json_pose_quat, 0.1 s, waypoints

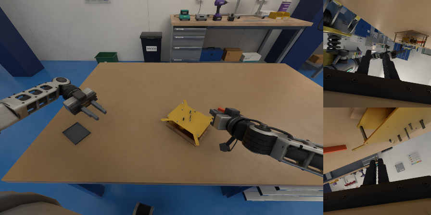R 510 -113 126, 82 36 -45, -31 93 18, 6. L 376 338 139, -26 -91 -32, 96 -28 0, 28. Base. Head 14 45. Camera 119 19 502, 69 17 -71, 24 -97 0
{"right": {"position": [0.510, -0.113, 0.126], "rotation": [0.502, -0.089, 0.846, 0.158], "gripper": 0.006}, "left": {"position": [0.376, 0.338, 0.139], "rotation": [0.351, 0.648, 0.488, -0.468], "gripper": 0.028}, "base": [0.000, 0.000, 0.000], "head": [0.239, 0.786]}

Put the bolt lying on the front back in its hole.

{"right": {"position": [0.511, -0.114, 0.126], "rotation": [0.530, -0.119, 0.828, 0.143], "gripper": 0.000}, "left": {"position": [0.375, 0.339, 0.139], "rotation": [0.352, 0.647, 0.489, -0.467]}, "head": [0.229, 0.786]}
